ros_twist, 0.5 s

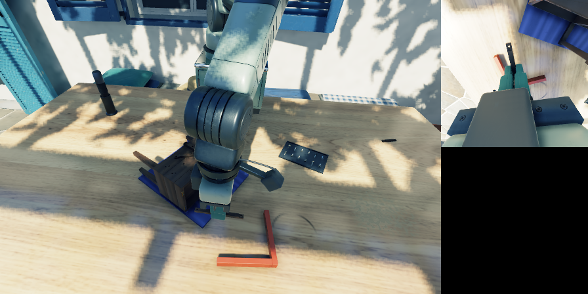R 585 30 126, 0 0 -100, -100 2 0, 7. Camera 816 61 502, -74 -9 -66, -14 99 1

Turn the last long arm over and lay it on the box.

twist: {linear: {x: -0.040, y: -0.035, z: 0.027}, angular: {x: 0.00, y: -0.01, z: 1.12}}
gripper: {position: 0.006}
